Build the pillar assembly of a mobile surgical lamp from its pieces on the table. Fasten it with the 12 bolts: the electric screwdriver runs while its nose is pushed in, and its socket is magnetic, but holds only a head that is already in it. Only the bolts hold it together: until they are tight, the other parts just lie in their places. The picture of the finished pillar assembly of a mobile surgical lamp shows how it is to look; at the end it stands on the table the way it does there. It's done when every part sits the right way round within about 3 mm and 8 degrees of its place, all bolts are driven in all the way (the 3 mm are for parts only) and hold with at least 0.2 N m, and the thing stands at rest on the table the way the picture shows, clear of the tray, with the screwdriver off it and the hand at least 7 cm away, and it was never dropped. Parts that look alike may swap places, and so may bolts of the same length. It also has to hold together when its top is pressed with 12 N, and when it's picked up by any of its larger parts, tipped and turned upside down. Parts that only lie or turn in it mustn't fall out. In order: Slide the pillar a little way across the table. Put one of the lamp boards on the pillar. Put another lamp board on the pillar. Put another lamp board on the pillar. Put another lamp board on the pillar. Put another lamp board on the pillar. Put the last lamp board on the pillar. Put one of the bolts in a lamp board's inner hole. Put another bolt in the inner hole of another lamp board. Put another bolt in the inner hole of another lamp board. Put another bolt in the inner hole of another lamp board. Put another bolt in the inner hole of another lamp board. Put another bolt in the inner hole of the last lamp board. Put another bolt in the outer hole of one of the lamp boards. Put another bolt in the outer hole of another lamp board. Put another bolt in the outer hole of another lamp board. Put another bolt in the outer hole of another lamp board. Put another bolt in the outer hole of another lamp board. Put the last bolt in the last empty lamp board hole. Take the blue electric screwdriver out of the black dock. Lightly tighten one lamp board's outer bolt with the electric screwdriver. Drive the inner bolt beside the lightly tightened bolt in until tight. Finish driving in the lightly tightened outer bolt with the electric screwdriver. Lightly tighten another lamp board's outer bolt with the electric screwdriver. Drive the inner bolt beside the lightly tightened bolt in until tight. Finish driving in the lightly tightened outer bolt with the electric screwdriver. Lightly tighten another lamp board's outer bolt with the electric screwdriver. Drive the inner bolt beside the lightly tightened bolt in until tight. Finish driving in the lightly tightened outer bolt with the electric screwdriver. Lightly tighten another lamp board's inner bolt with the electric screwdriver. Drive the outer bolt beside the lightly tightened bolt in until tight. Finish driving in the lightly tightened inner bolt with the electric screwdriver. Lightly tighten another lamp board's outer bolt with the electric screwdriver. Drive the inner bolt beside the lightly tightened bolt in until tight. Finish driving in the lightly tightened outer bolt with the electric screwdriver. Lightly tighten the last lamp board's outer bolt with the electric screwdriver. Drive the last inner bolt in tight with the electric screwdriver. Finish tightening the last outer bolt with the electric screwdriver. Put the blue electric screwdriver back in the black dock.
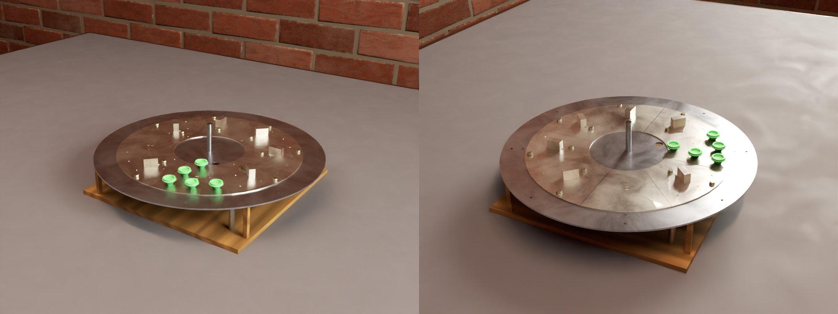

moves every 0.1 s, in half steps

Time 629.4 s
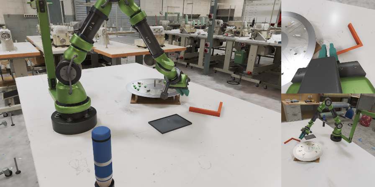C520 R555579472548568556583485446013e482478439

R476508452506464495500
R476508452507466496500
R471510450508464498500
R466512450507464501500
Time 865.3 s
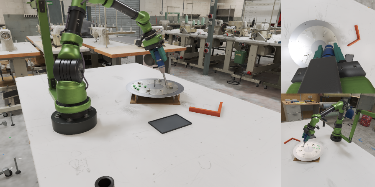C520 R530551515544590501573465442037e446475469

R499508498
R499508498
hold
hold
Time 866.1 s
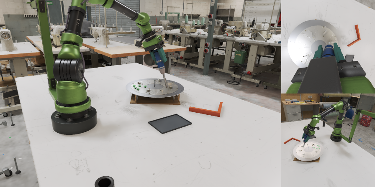C520 R530552515544590501573465442037e446476469

hold
hold
hold
hold
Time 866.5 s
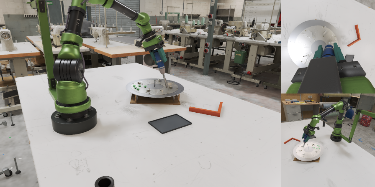C520 R530552515544590501573465442037e446476469

hold
hold
hold
hold
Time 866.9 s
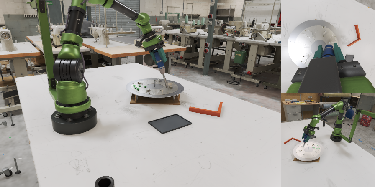C520 R530552515544590501573465442037e446476469

R508496494506500508500
R518492487512500516500
R521492483514500520500
R521492483513500518500
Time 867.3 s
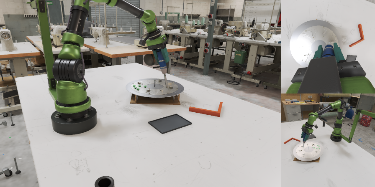C520 R533551512535593508576476440037e451475466

R521494483513500518500
R521494483513500518500
R520496481513500518500
R520498481513500518500
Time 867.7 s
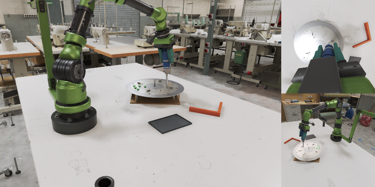C520 R538550509522596518578493438037e459475463

R512498488508500512500
R505498496
hold
hold
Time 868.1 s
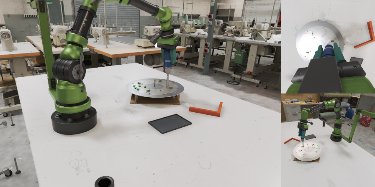C520 R540550507518596522578500438037e461475462

hold
hold
hold
hold
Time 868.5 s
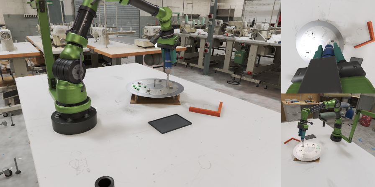C520 R540550507518596522578500438037e461475462

hold
hold
hold
hold
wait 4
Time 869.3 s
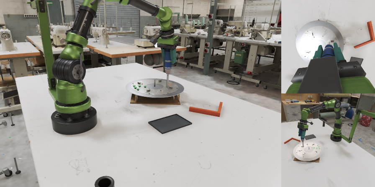C520 R540550507518596522578500438037e461475462

hold
R500500500
R500504500
R499506498
R499510498
R500510500
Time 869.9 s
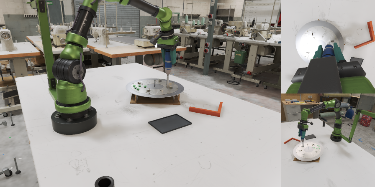C520 R540551507518596522578500438037e462475462

R500510500
R500510500
hold
hold
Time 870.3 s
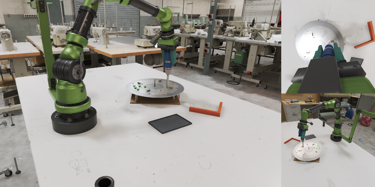C520 R540551507517596522578500438037e462475463

hold
hold
hold
hold
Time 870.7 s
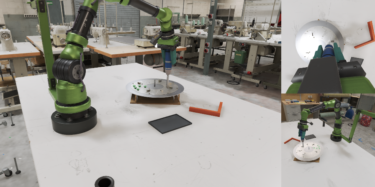C520 R540551507517596522578500438037e462475463

hold
hold
hold
hold
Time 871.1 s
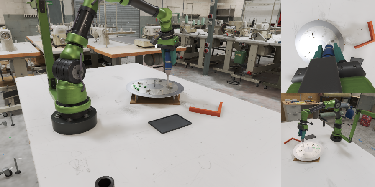C520 R540551507517596522578500438037e462475463

hold
hold
hold
hold
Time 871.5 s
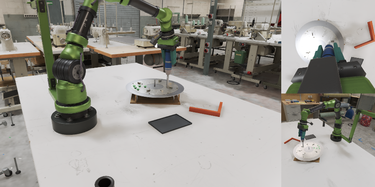C520 R540551507517596522578500438037e462475463

hold
hold
hold
hold
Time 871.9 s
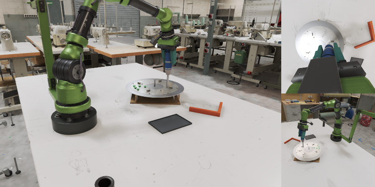C520 R540551507517596522578500438037e462475463

hold
hold
hold
hold
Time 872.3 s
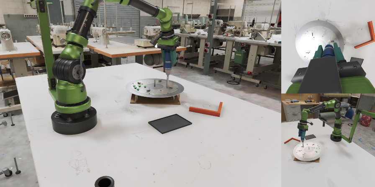C520 R540551507517596522578500438037e462475463

R499508498
hold
R499508498
hold
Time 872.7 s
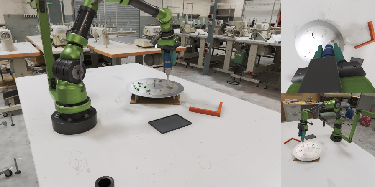C520 R540551507518596522579500438037e462475463

R499510498
hold
R500510500
hold
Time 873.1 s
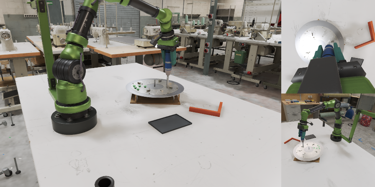C520 R540552507517596522579500439037e462475463

hold
R499510498
hold
hold
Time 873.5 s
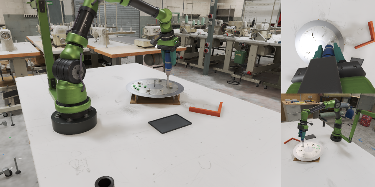C520 R540552507518596522579500438037e462475463

hold
hold
hold
hold
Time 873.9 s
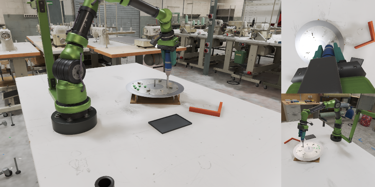C520 R540552507518596522579500438037e462475463

hold
hold
hold
hold
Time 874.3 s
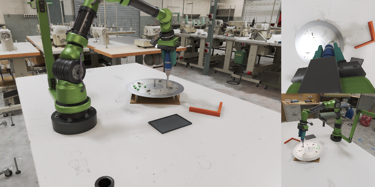C520 R540552507518596522579500438037e462475463

hold
hold
hold
hold
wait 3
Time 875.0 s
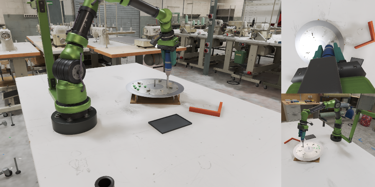C520 R540552507518596522579500438037e462475463

R500506500
R500498500
R500496500
R502498499
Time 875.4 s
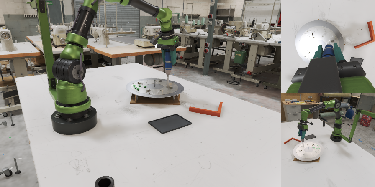C520 R540551507517596522578500438037e462475463

R502496499
hold
R499494498
R499492498
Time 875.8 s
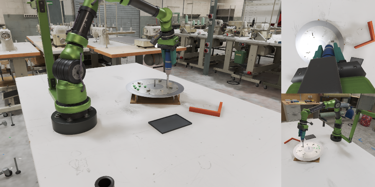C520 R540551507517596522578500438037e462475463

hold
R500492500
hold
R500498500
R500498500
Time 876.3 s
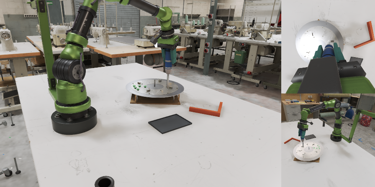C520 R540550507518596521578499438037e462475462

R498496501
hold
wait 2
R502496499
hold
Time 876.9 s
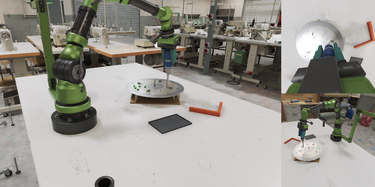C520 R540550507518596521578500438037e462475462

hold
hold
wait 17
R499494498
R497488499
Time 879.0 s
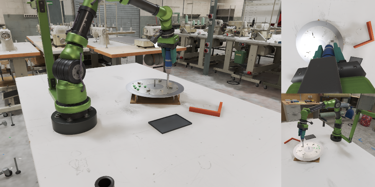C520 R540549507517596521578500438037e462475462

R506482499
R522482500
R538488497
R554496496
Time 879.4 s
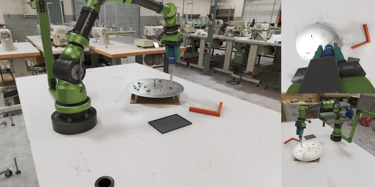C520 R546546507517596521579500438037e464477463

R552504497
R535510498
R517510498
R506508499
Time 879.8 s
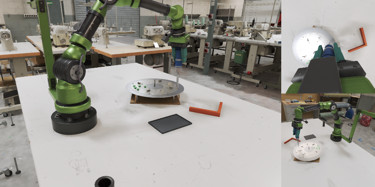C520 R553548506518596521578500438037e471481466

R500504500
R498502501
hold
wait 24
R499500498
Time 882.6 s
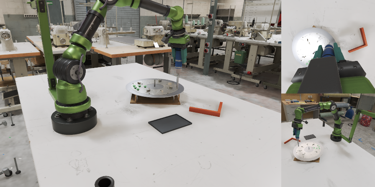C520 R552549506518596521578499438037e471481466

R499502498
R500502500
R500504500
R500506500
